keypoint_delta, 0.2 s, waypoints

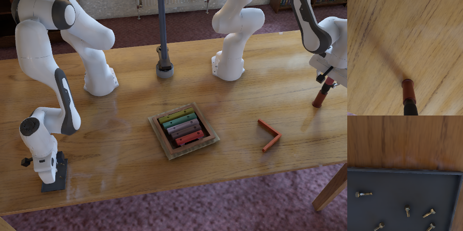R -500 1091 629, 0 100 0, -19 0 98, 12. L 663 881 934, -2 100 3, -63 -3 77, 60. Camera 1137, 0 77 64, 100 0 0

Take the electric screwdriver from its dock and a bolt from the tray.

R500500500499500499499500500 L560489571531503511476499482
